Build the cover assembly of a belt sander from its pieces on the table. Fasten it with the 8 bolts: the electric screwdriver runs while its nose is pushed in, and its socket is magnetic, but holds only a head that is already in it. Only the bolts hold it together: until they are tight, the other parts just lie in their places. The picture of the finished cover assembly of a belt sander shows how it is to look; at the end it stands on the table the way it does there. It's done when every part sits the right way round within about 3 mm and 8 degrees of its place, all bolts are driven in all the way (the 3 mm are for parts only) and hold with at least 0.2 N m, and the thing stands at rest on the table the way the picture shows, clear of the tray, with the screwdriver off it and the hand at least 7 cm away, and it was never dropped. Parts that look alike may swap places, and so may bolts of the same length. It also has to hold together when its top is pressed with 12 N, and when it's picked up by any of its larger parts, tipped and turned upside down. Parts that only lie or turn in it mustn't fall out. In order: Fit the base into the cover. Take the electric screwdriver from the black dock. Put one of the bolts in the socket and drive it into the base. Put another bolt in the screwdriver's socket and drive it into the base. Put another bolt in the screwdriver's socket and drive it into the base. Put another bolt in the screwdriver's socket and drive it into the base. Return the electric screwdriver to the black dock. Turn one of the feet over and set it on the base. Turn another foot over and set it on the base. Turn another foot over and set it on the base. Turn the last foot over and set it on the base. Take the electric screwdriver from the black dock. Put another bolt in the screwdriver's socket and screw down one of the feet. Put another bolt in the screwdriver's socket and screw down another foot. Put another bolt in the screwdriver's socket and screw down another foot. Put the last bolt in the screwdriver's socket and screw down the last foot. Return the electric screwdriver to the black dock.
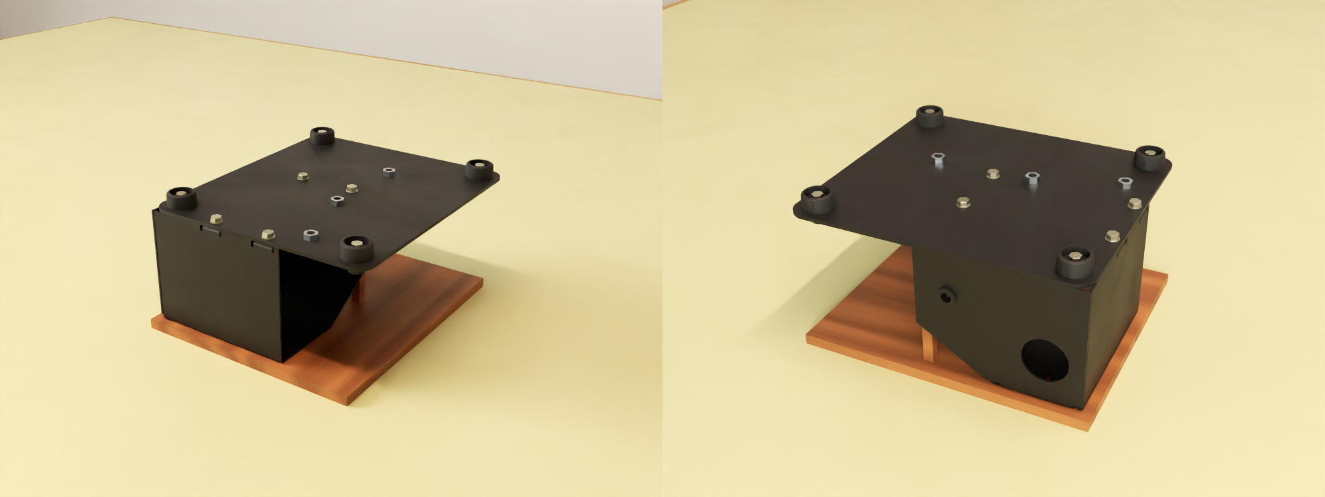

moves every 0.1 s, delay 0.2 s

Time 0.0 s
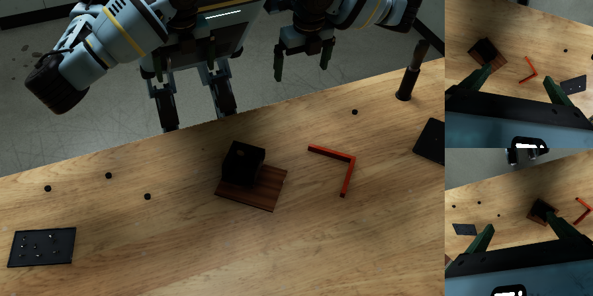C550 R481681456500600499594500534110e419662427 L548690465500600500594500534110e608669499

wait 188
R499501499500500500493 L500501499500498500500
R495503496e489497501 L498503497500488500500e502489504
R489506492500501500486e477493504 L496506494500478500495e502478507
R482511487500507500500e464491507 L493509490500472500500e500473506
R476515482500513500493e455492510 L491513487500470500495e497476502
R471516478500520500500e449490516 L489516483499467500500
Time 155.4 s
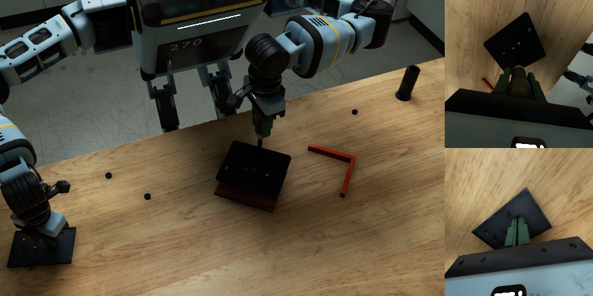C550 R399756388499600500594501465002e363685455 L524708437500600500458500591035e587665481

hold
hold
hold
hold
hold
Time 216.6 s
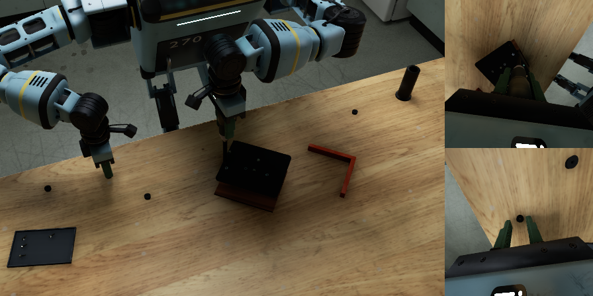C550 R424751440500600500535500406030e354681467 L503708436500600500458500591035e569665473

hold
hold
hold
L500505500
hold
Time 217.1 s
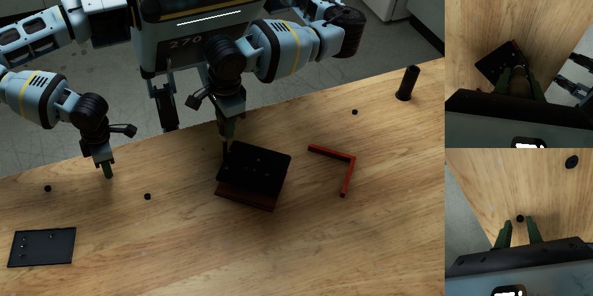C550 R424751440500600500535500406030e354681467 L503708436500600500458500591035e569665473

hold
hold
hold
L501505500
hold
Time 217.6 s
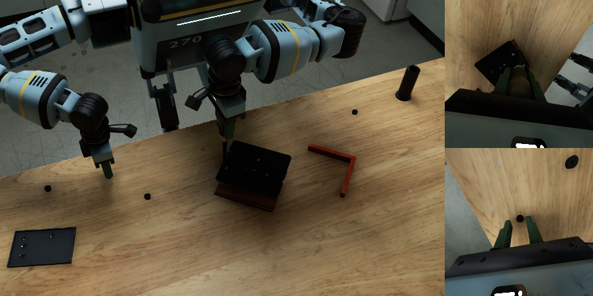C550 R424751440500600500535500406030e354681467 L503708436500600500458500591035e569666473

hold
L500504500
hold
hold
hold
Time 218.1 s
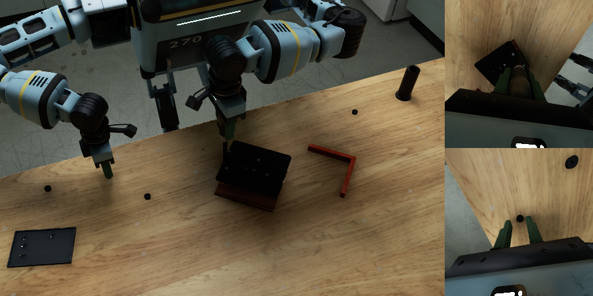C550 R424751440500600500535500406030e354681467 L503709436500600500458500591035e570666473

hold
L500505500
hold
hold
hold
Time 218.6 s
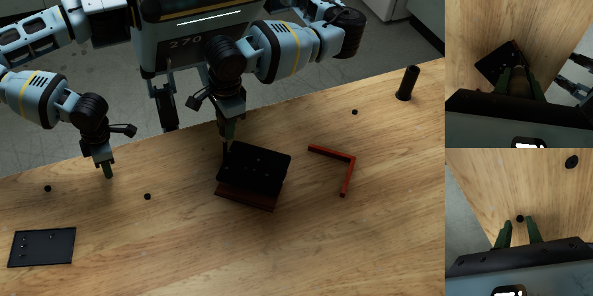C550 R424751440500600500535500406030e354681467 L503709436500600500458500591035e569666473

L500505500
hold
hold
hold
L500505500
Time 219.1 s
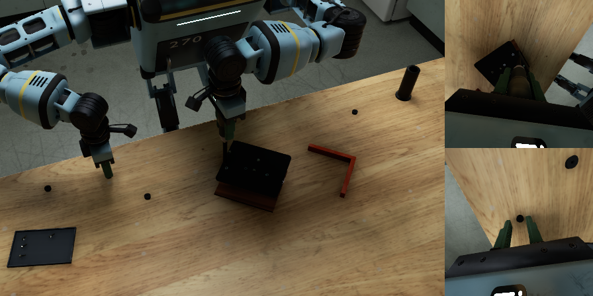C550 R424751440500600500535500406030e354681467 L503709436500600500458500591035e569666473

hold
hold
hold
L501505500
hold
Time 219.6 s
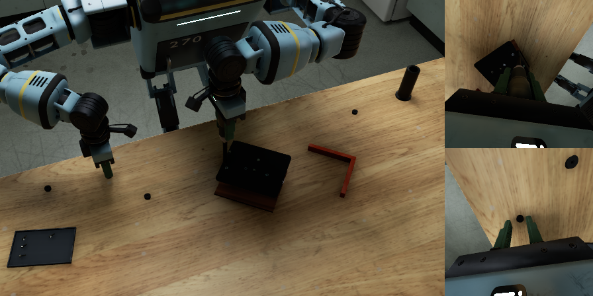C550 R424751440500600500535500406030e354681467 L503709436500600500458500591035e569666473

L500505500
hold
hold
hold
hold
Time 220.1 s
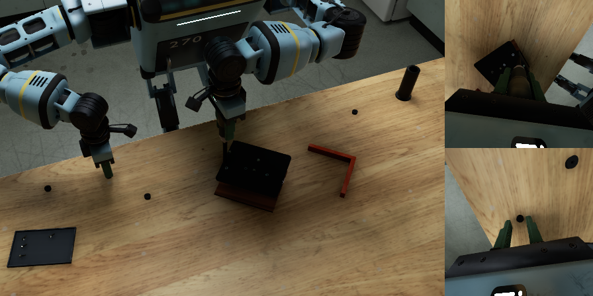C550 R424751440500600500535500406030e354681467 L503709436500600500458500591035e569666473

hold
hold
hold
Le499517498
hold
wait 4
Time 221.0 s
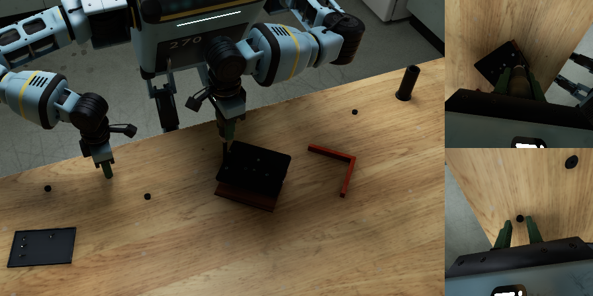C550 R425750440500600500535500406030e354681467 L503709436500600500458500591035e569670473

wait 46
L500504500
L500502500e501494501
L500500500501499500500
L500500500500498500500e501491501
L500500501500497500500
L501499501500497500500
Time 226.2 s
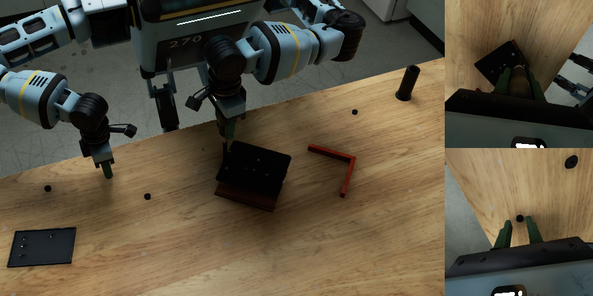C550 R424751440500600500535500406030e354681467 L503709436500600500457500590035e569668473

L501498500
L500497500
L500493500
L500488500
L501485501
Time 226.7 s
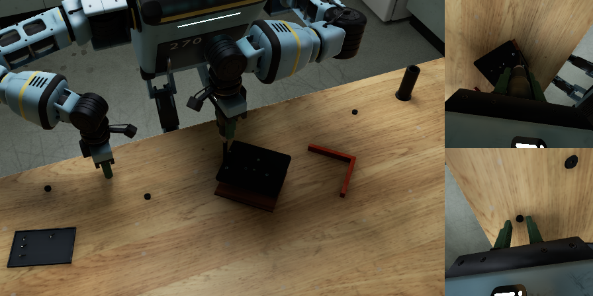C550 R425751440500600500535500406030e354682467 L503708436500600500454500589035e570666473

L504483502e502484504
Re501497500 L516483509e516478510
L530485518
L540489524
L545497527
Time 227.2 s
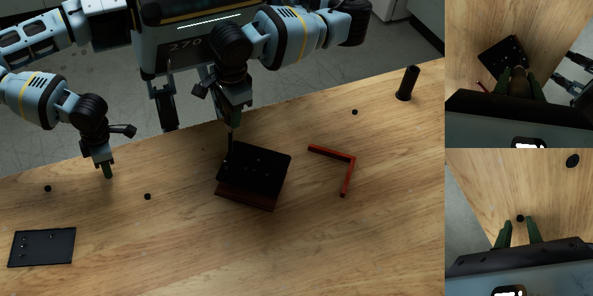C550 R424750440500600500535500406030e353682467 L508699439501600500454500589035e572659475

L546495528
L546495529e542500531
Re500500500 L546495529e540495536
L546496528501501500500e538490542
L546497529
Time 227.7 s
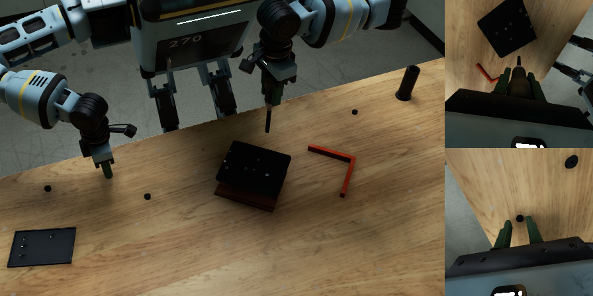C550 R424750440500600500535500406030e354680467 L532696453500600499454500589035e596659489

L546493528
L547496528e530505546
L547496527501501499500
L547495528
L546496528500501500500
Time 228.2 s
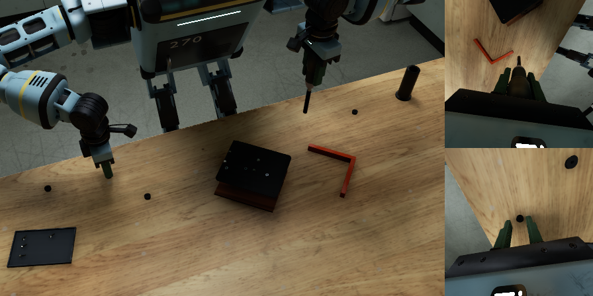C550 R425750440500600500535500406030e354681467 L558695468500600500455500589035e615658512

L545497528500501500500
L546497528e511508550
L546496527
L546495527
L546496527501501499500
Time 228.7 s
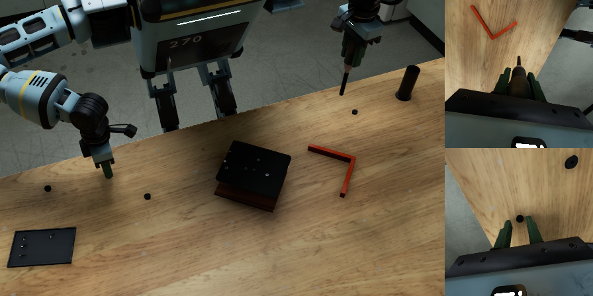C550 R425751440500600500535500406030e354681467 L584693483500600500456500590035e626663539

L546495527
L540496524
L533497520500500500500
L529497517
L525497514
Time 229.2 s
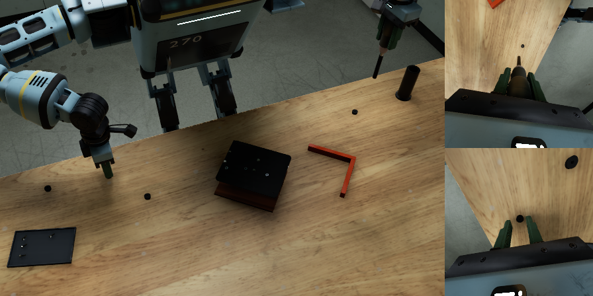C550 R425751440500600500535500406030e354681467 L608691496500600501457500590035e627669562

L519498511e497498514
Re500502500 L513499508
L511499505e498499508
L508500504
hold
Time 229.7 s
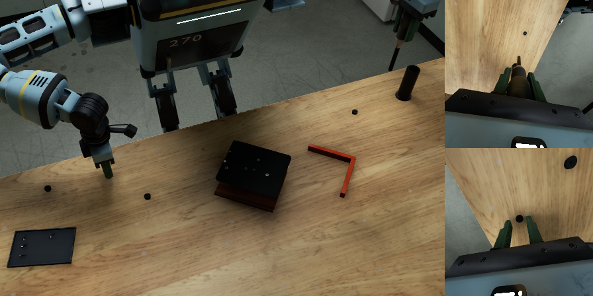C550 R425751440500600500535500406030e354680467 L619691503500600501457499590035e625670571

L500500500500501500500
hold
hold
hold
hold
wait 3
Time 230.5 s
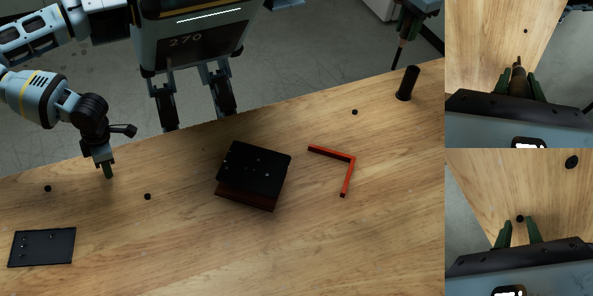C550 R425751440500600500535500406030e354680467 L621690503501600501458500591035e625670572

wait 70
L503500502
L509502505
L517504510
L527505517
L534507521
L535510522
L530512519
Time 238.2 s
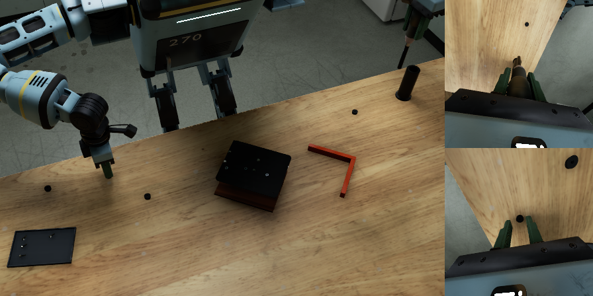C550 R425751440500600500535500406030e354680467 L628692507500600501458500591035e624671577

L518514512
L507517505
L502520501
L500522499
L500524500
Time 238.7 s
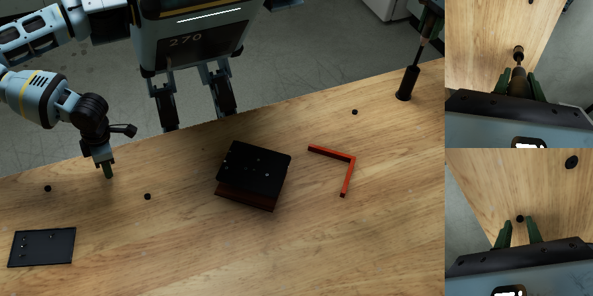C550 R425751440500600500535500406030e354680467 L641700515500600501458500591035e621673584

L500527500e497505507
L499528500
L499527500
L500524500
L500520501
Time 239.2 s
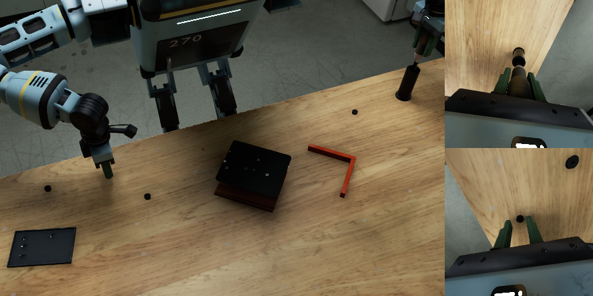C550 R425751440500600500535500406030e354681467 L641715515500600501458499591035e620674587

L499510501
L500502500
hold
hold
hold
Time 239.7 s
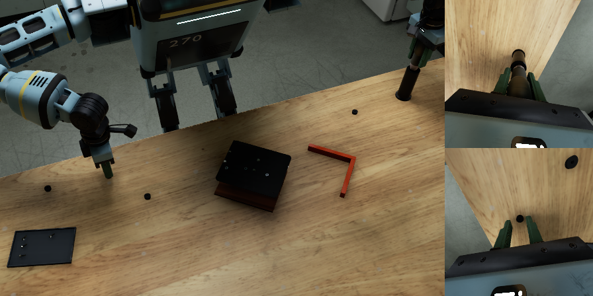C550 R425751440500600500535500406030e354681467 L641723515501600501458500591035e619674589

L499501500
L499504500
L500505500
L500505500
L500504500
L500504500
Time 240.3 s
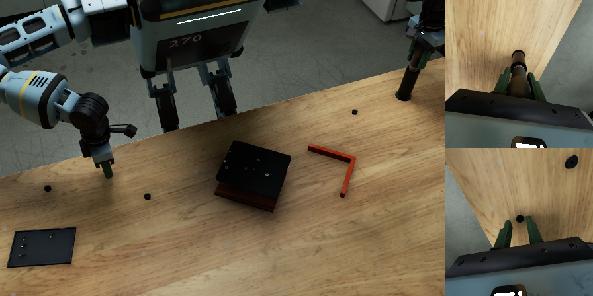C550 R425751440500600500535500406030e354681467 L641725515501600501458500591035e619674589

L500505500
L500499500500500500500
hold
hold
hold
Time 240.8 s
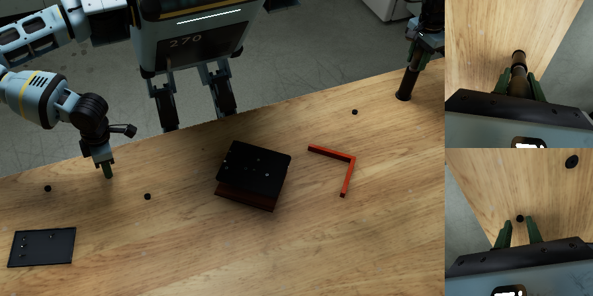C550 R425751440500600500535500406030e354681467 L642726515501600501458500591035e619674589

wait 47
R500501500 L499499500
R500503499
R500505499
R499505499
R499505499499500501500
R500506499
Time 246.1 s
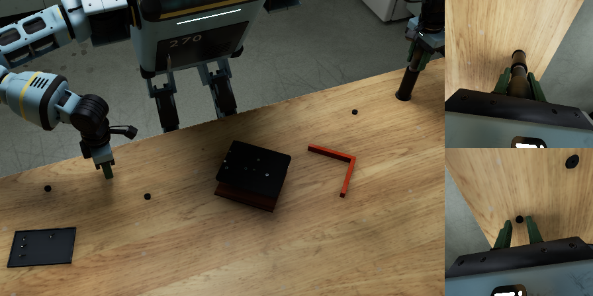C550 R425752440500600500535500406030e354681467 L641726515501600500458500591035e619674589

R500506500500500500500 L499499500500500501500
R500506500
R499506500
R500506500
R500506500
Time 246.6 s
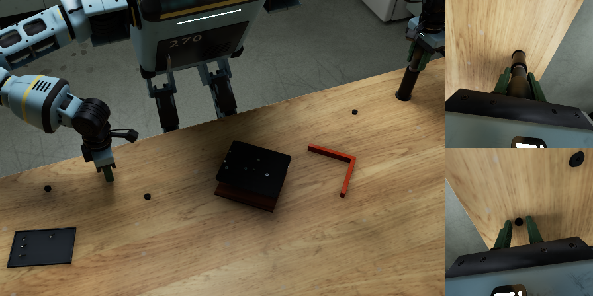C550 R425755440499600499535500406030e354682466 L641726515501600500458500591035e619674589

R500504500
R500500500 L500499500500500500500
hold
hold
hold
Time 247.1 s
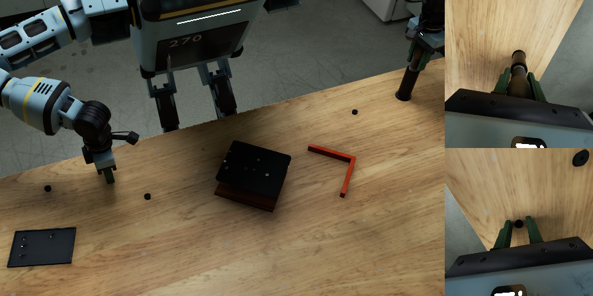C550 R425756440499600500535500406030e355683466 L641726515501600500458500591035e619674589

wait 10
R499499500
R499497500
R500496500
hold
hold
hold
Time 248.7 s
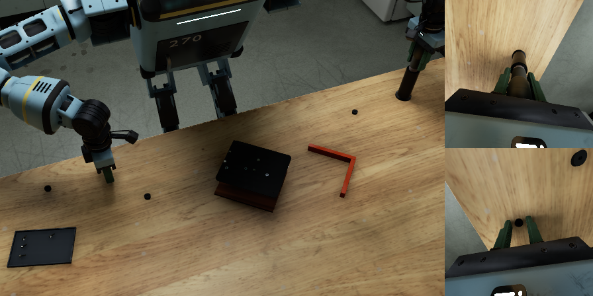C550 R424756440500600499535499406030e354682466 L642726515501600500458500591035e619674589

R500500500500500500479
hold
hold
hold
hold
R500500500500500500493
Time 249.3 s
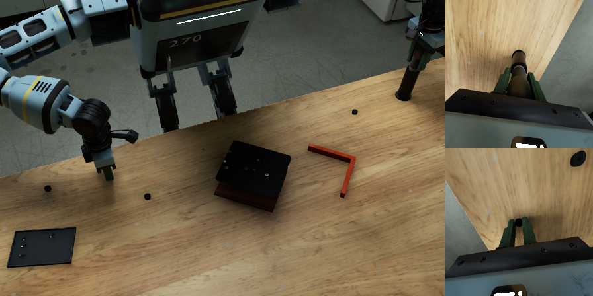C550 R425755440499600499535499406016e355682466 L642726515501600500458500591035e619674589

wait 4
R500499500
R500496500
R499488500
R499477500
R500471500
R499472500
R499480500
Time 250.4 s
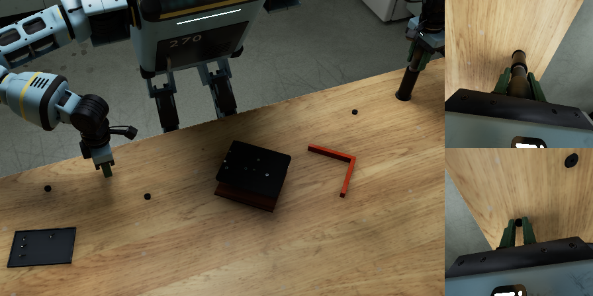C550 R424750439500600499534499406015e354681467 L641726515501600500458500591035e619674589

R500491500
R500498500
hold
hold
hold
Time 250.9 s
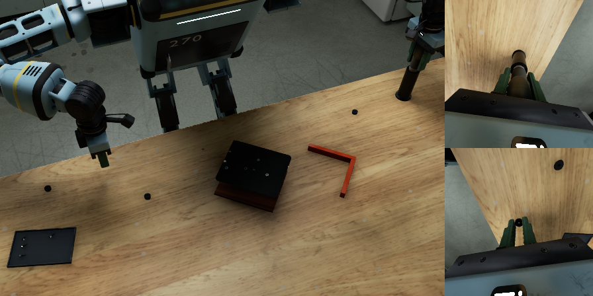C550 R424741440499600499534499406015e353679468 L642726515501600500458500591035e619674589

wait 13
L500500500500500500517
hold
hold
hold
R501500500 L500499500500500500504
R505498500 L500495500
R510497500 L500489500
